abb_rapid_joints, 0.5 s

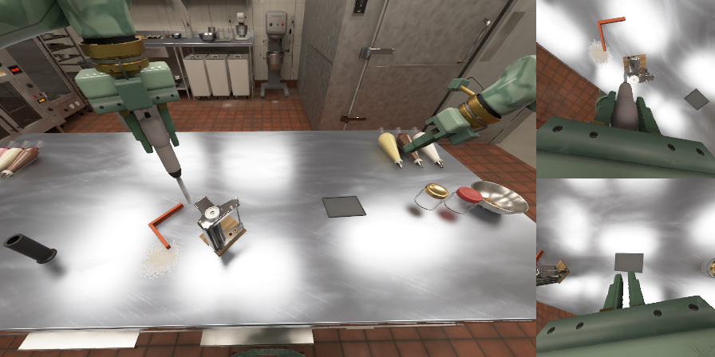R joints 99 68 -79 86 -106 91 -26, 564 -389 308, 34 32 -88, 34 -92 -21, 10. L joints 122 43 -86 103 -117 132 44, 447 199 402, -1 0 -100, 49 -87 0, 35. Torso joints 307. Base. Head 0 44. Camera 160 -1 587, 72 0 -70, 0 -100 0
T_ROB_R: MoveAbsJ [99.0,67.6,-78.7,86.5,-105.8,91.4,-25.8], vmax, fine, tool0;
T_ROB_R: g_MoveTo 10.2;
T_ROB_L: MoveAbsJ [121.8,43.2,-86.3,102.9,-116.7,132.4,43.9], vmax, fine, tool0;
T_ROB_L: g_MoveTo 34.8;
Set_torso [307.3];
Set_base [0.0,0.0,0.0];
Set_head [0.0,44.2];

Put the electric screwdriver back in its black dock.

T_ROB_R: MoveAbsJ [99.1,67.7,-78.7,86.8,-105.9,91.4,-25.5], vmax, fine, tool0;
T_ROB_L: MoveAbsJ [121.9,43.4,-86.2,103.0,-116.7,132.5,43.8], vmax, fine, tool0;
T_ROB_L: g_MoveTo 25.0;
Set_base [-1.4,112.3,-0.1];
